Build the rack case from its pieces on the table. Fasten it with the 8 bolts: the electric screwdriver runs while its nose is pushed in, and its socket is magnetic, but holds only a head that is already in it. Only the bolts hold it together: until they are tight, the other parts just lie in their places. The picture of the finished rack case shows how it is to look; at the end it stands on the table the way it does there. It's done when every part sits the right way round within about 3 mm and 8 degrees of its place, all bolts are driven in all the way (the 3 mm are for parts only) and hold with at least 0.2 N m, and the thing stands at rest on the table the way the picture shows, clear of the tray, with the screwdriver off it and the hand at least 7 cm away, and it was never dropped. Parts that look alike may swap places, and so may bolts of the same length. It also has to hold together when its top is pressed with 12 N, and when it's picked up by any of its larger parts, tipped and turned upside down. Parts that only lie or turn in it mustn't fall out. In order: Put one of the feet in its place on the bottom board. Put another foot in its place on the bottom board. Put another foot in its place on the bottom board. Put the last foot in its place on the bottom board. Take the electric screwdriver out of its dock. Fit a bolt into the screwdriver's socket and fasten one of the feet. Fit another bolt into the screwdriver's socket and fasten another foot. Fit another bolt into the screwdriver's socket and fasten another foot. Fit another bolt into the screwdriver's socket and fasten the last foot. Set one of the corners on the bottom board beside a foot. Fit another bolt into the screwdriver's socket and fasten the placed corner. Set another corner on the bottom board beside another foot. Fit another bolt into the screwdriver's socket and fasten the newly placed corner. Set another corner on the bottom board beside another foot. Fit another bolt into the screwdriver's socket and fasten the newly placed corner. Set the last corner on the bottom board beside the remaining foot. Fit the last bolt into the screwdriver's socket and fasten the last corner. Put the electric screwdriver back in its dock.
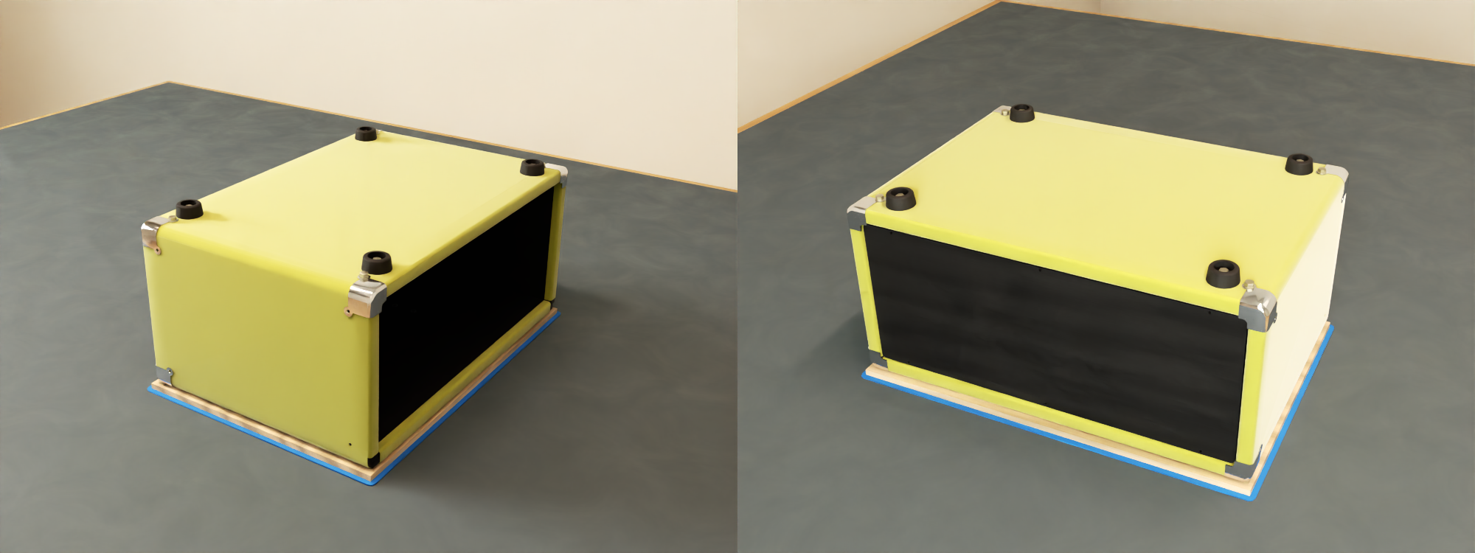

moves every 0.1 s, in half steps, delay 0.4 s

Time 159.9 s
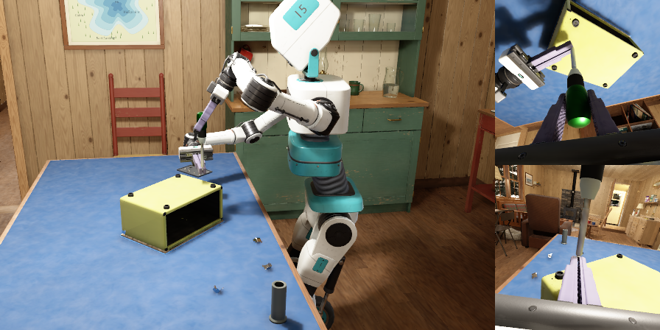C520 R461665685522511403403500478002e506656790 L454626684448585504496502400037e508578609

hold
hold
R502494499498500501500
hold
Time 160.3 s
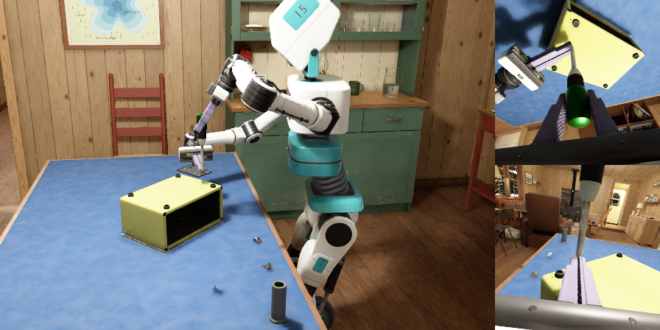C520 R461665685522510403402500478002e506656790 L454627684448585504496502400037e508579609

hold
hold
hold
hold
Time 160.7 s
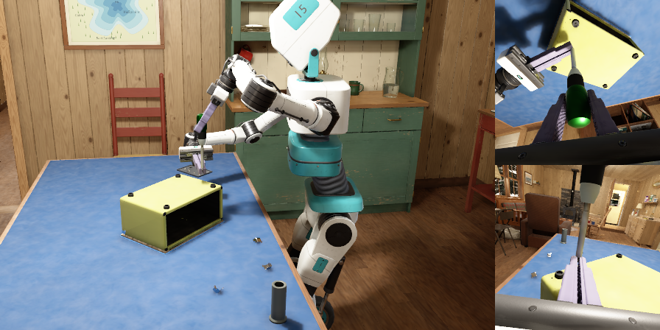C520 R461665684522511403402500478003e506656791 L454627684448585503496502400037e508579609

hold
hold
hold
hold
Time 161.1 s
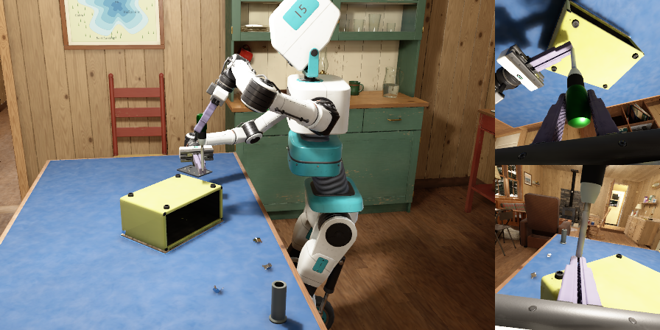C520 R461665685522511403402500478003e506656791 L454627684448585503496502400037e508579609

R500496500498500501515
R500498500497500499512
hold
hold
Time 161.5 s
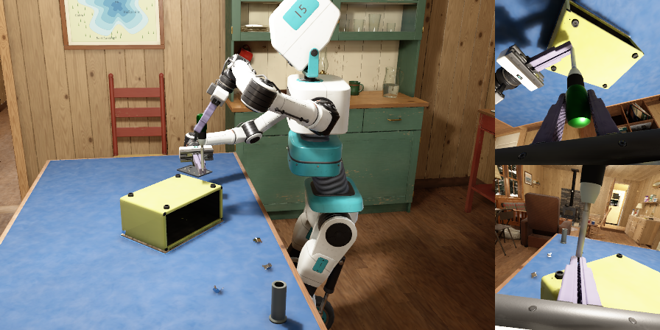C520 R461665684522511403402500478003e506656791 L454627684447585503496501400037e508579609

hold
R500504500
hold
hold
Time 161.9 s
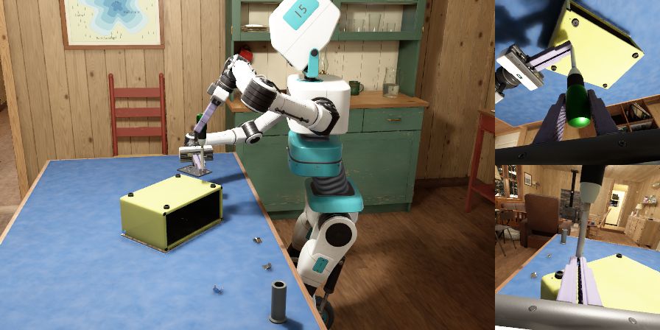C520 R461665684522510403402500478014e507656791 L454627684447585503496502400038e508579609

hold
hold
hold
hold
hold
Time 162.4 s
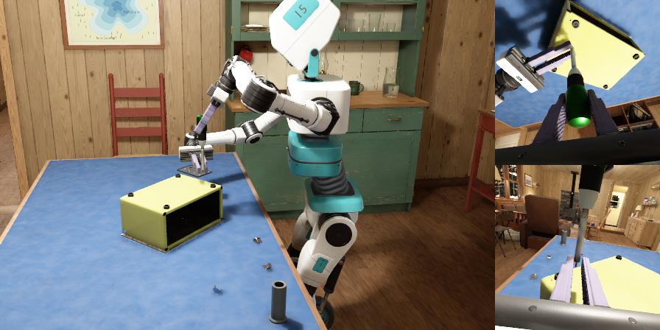C520 R461664684522509403402500478015e506656790 L454628684448585503496502400038e508579609

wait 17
R501500502
R498498512 L502496499
R496498526 L502496499500502500500
R491500545503500501500 L504496500500508500500
R488506564507498501496 L511498500499518498500e514502483
R487510580512498503500 L516500497498532494500
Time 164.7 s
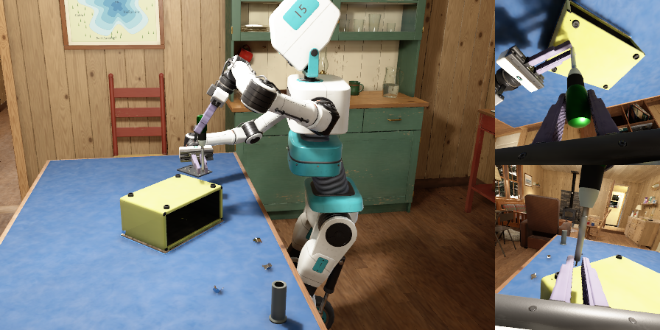C520 R461664685522509403402500478015e507656791 L454628684448585504496502400038e508579609

R485518591515500504500e502474556 L521502498498546494500
R484526599520500506500 L525508498499556494500
R485532600525498507500 L529510496500564496500
R485532600529498507500 L530512498500568500500
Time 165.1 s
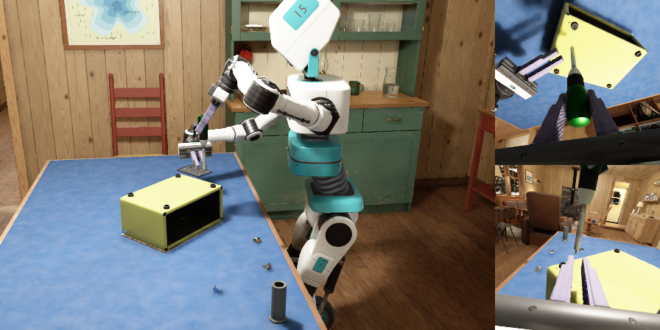C520 R459665699522515404403499478015e507654799 L457628684450586510482501402038e511580605

R485532602529500507500 L526512500501566502500
R484530605529500507500 L520512500503558503500
R485532607529500507503 L515512500504548505500
R484530605532498508500 L511510500502534504500
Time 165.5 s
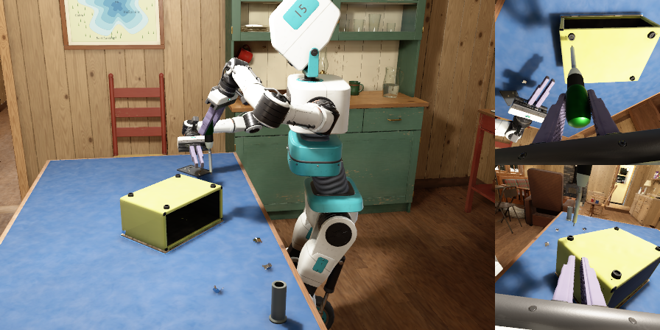C520 R455672721521533408403498477011e508647810 L464630685462587531439502421038e519589595

R486530604532498508500 L507506501502522504500e510504493
R484532605532500508496 L503502501501510502500
R485532607532500508500e503466527
R485530607534498509500
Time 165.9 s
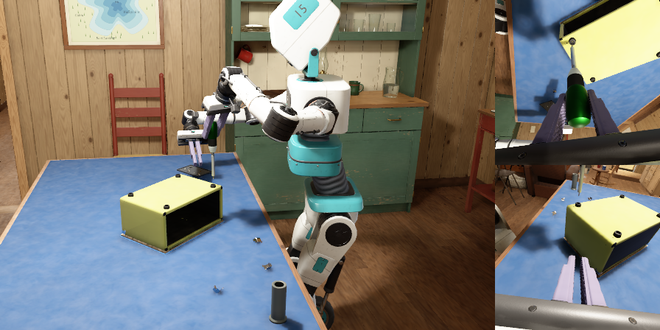C520 R451678744518554418403498477014e509641819 L468633685474585545415501448038e523596590

R483532607534498509500
R483534607536500508500
R481534608537500510500
R484534609539498509500
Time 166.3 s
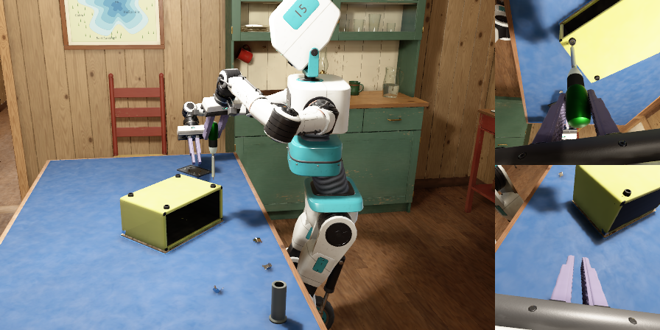C520 R448684768514573433403497476010e510634825 L468633685475585546412501452038e524596590

R484538609539498509500
R484544609542500510500e508486514
R484546603544500511500
R487546586542500512500
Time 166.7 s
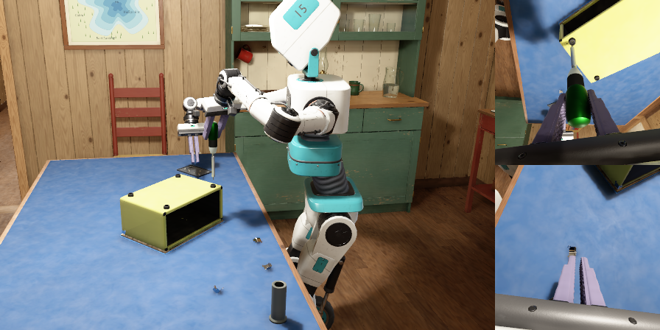C520 R444691792509589456403497475009e511629828 L468633685475585546413501452038e524596590

R487542566537500510500
R491534545529500507500
R496524526519498505500
hold
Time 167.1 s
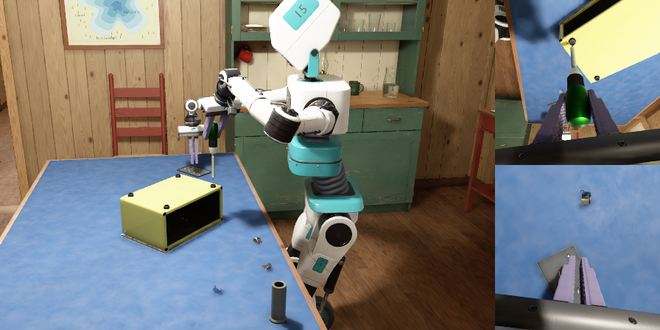C520 R441701813501599486404497474009e513628830 L468633685475585546413501451038e524596590

R501502502503500501500
R500500500
hold
hold
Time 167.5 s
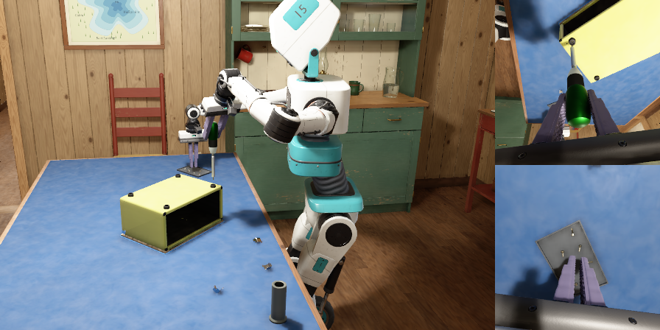C520 R440706820498600501404498472009e513629830 L468633685475585546413501451038e524596590

hold
hold
hold
hold
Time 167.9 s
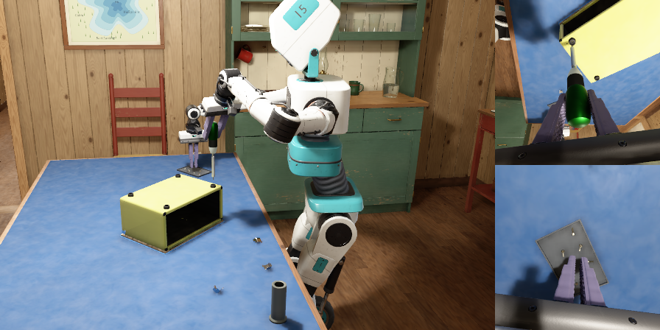C520 R440706820498600502404498473009e513629830 L468633685475585546413501451038e524596590

hold
hold
hold
hold
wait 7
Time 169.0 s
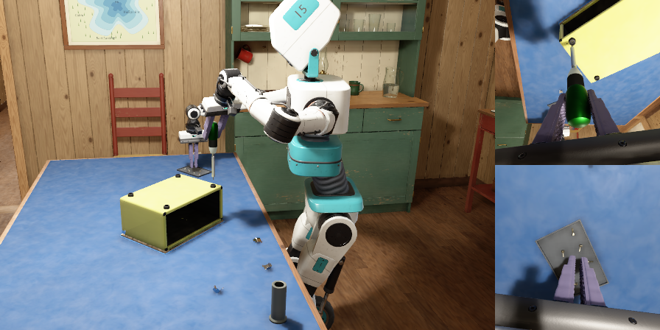C520 R440706820498600501404498473009e513629830 L468633685475585546413501451038e524596590

hold
hold
hold
hold
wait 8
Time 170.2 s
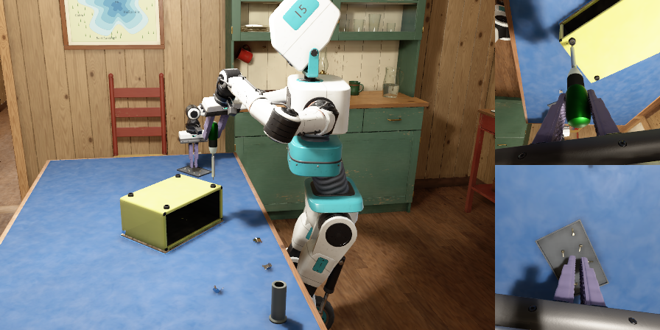C520 R440706820498600501404498473009e513629830 L468633685475585546413501451038e524596590

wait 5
L500500500
L499506498
L499514498
L499520498
L499522498
L499516498
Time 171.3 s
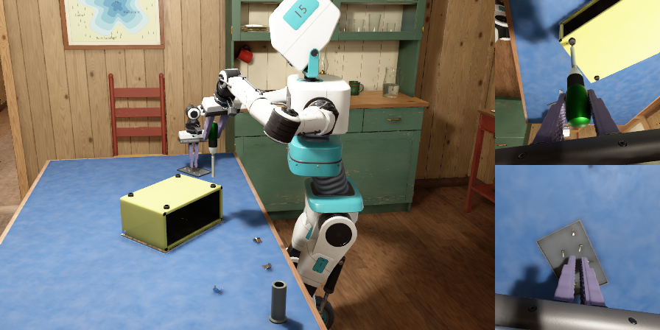C520 R440706820498600501404498473009e513629830 L468634685475585546413501451038e524596590

L499510498
L502508499
L502506499
L500504500
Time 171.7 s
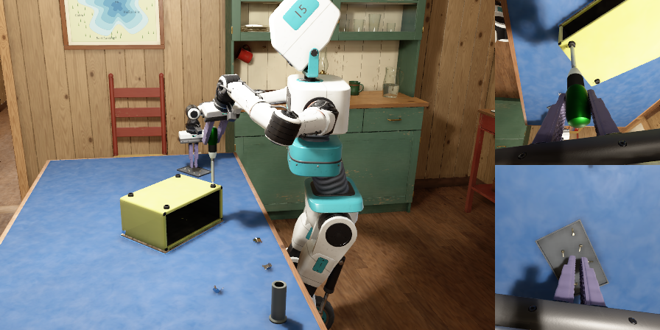C520 R440706820498600501404498473009e513629830 L468639685475585546413501451038e525598589

L500506500
hold
hold
hold
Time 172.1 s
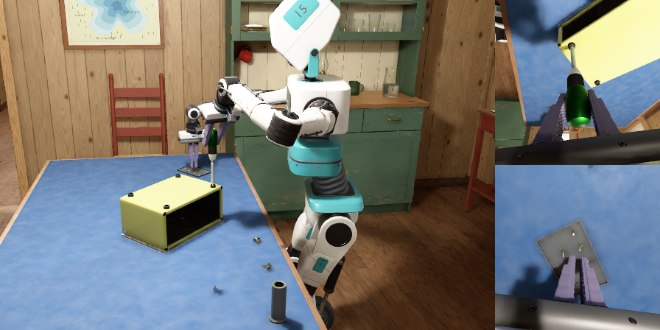C520 R440706820497600501404498473009e513629830 L468640685475585546413500451038e525598589

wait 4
L500502500
L501500502
L501496502
L503496501
hold
L500498500
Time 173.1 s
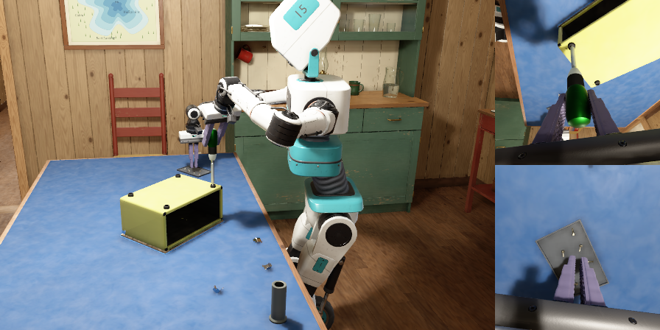C520 R440706820498600501404498473009e513629830 L468640685475585546413500451038e525598589

L500500500
L500502500
L500502500
L500504500
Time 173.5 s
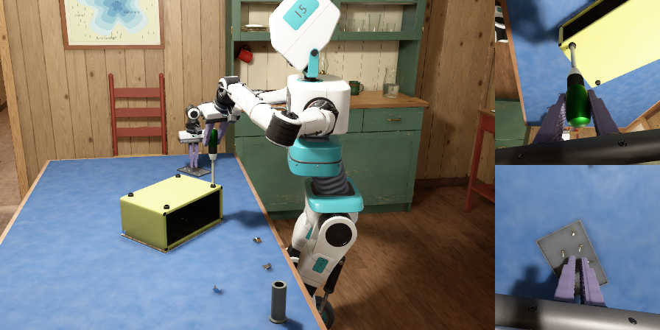C520 R440706820498600501404498473009e513629830 L468639685475585546413501451038e525598589

L500506500
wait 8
L500502500
L500498500
L500496500
L500494500
L500492500
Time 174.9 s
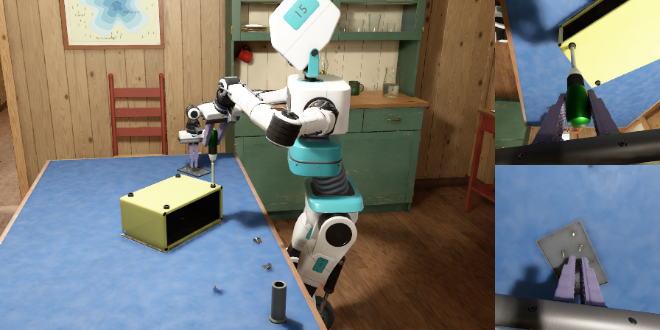C520 R440706820498600501404498473009e513629830 L468640685475585546413500451038e525598589

hold
hold
hold
hold
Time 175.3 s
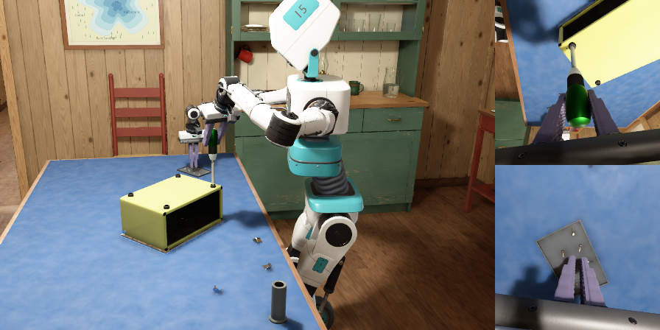C520 R440706820498600501404498473009e513629830 L468639685475585546413501451038e525598589

hold
hold
hold
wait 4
L500502500
